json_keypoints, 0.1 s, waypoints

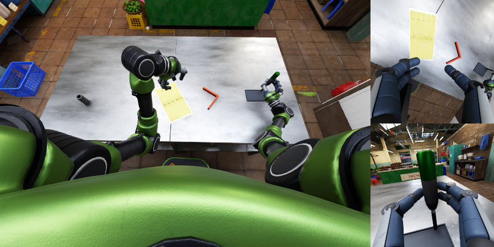R 684 -528 882, 99 -14 5, -13 -99 -2, 23, tips 0 -24 145, 12 16 146, -12 17 146. L 475 73 1097, 30 -7 -95, 47 -85 21, 49, tips 0 34 146, 12 -32 146, -12 -33 147. Base. Camera 89 1 1577, 36 2 -93, 6 -100 0
{"right": {"points": [565.7, -512.2, 875.8, 687.3, -507.1, 882.4, 681.5, -549.8, 881.8], "thumb": [0.0, -23.7, 144.7], "index": [11.5, 16.2, 146.1], "middle": [-11.5, 16.7, 145.9]}, "left": {"points": [438.7, 81.9, 1211.1, 491.2, 44.0, 1104.4, 458.5, 103.0, 1089.6], "thumb": [0.0, 33.9, 145.6], "index": [11.5, -32.1, 146.1], "middle": [-11.5, -32.7, 146.7]}, "base": [0.0, 0.0, 0.000]}

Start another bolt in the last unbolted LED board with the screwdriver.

{"right": {"points": [565.7, -511.3, 878.9, 686.3, -514.5, 884.9, 682.4, -542.3, 884.4], "thumb": [0.0, -2.7, 136.8], "index": [11.5, -2.2, 138.5], "middle": [-11.5, -0.3, 139.1]}, "left": {"points": [440.9, 82.5, 1211.6, 491.6, 44.1, 1104.1, 458.7, 102.9, 1089.7], "thumb": [0.0, 34.2, 144.7], "index": [11.5, -32.5, 145.9], "middle": [-11.5, -32.9, 145.8]}, "base": [0.1, -0.2, 0.000]}
